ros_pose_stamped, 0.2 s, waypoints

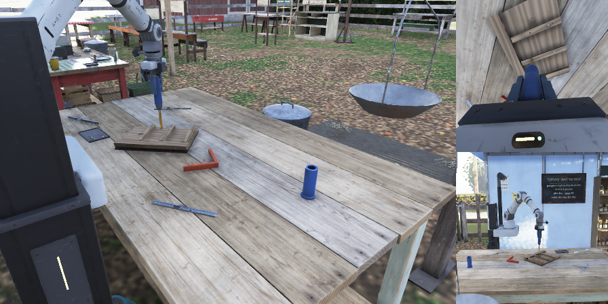R 426 -519 237, -1 -1 -100, 52 -86 0, 32. Base. Camera -785 11 578, 72 -53 -44, -59 -80 0
pose: {position: {x: 0.4259, y: -0.5190, z: 0.2369}, orientation: {x: 0.963, y: 0.269, z: -0.006, w: 0.001}}
gripper: {position: 0.0316}
base: {forward: 0.0000, left: 0.0000, turn_left: 0.000}

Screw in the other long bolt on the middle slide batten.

pose: {position: {x: 0.4235, y: -0.5205, z: 0.2341}, orientation: {x: 0.963, y: 0.269, z: -0.003, w: 0.002}}
gripper: {position: 0.0000}
base: {forward: 0.0001, left: 0.0000, turn_left: 0.000}
